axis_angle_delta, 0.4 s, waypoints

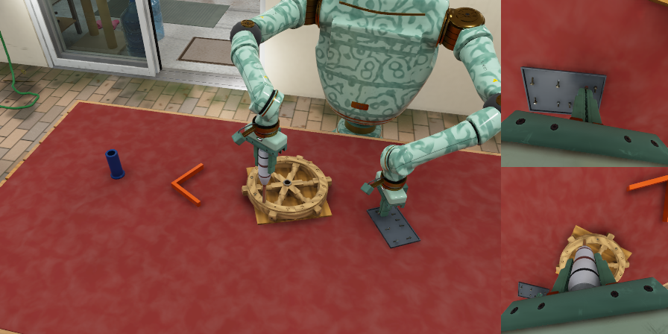R 614 -174 195, 1 0 -100, -34 -94 0, 37. L 497 166 26, -1 2 -100, -85 -52 0, 2. Base. Camera 1419 131 985, -67 -29 -68, -39 92 -1

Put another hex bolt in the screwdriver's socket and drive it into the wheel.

right position: 0.1 0.0 -0.5; rotation: -0.10 -0.91 0.41 0.1; gripper: 2.7
left position: -1.5 -3.0 1.1; rotation: -0.79 -0.30 -0.54 35.1; gripper: 0.0
base: 0.0 0.0 0.0
